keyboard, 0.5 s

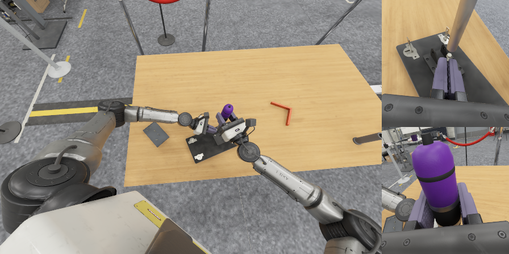R 136 471 242, -44 -2 90, 90 -1 44, 36. L 124 659 240, 92 33 -22, -24 0 -97, 2. Base. Head 34 68. Camera 1515, 0 93 37, 100 0 0

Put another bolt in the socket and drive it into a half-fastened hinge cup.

R> f10 x35 L> r1 x2
